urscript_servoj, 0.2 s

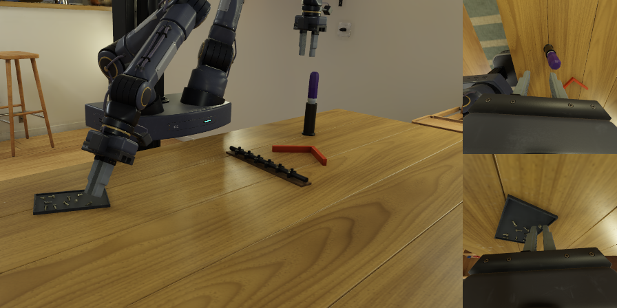R joints -12 64 -73 93 45 25 18, 470 -539 31, 10 -49 -87, 98 20 0, 11. L joints -33 1 -41 98 -20 79 -105, 372 338 283, -1 -1 -100, 98 -18 -1, 38. Torso joints 456. Base. Camera 1264 -976 397, -65 70 -30, 72 69 5
servoj([-0.2113, 1.1136, -1.2659, 1.6212, 0.7914, 0.4308, 0.3144]) # right
rq_move(229) # right
servoj([-0.5797, 0.0188, -0.7186, 1.7046, -0.3415, 1.3872, -1.8337]) # left
rq_move(166) # left
set_torso([0.456])
set_base([0.000, 0.000, 0.0000])

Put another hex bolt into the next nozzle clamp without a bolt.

servoj([-0.1992, 1.1287, -1.2560, 1.6172, 0.8124, 0.4202, 0.3031]) # right
servoj([-0.5813, 0.0176, -0.7172, 1.7005, -0.3425, 1.3931, -1.8320]) # left
set_torso([0.454])
set_base([0.000, 0.000, -0.0002])
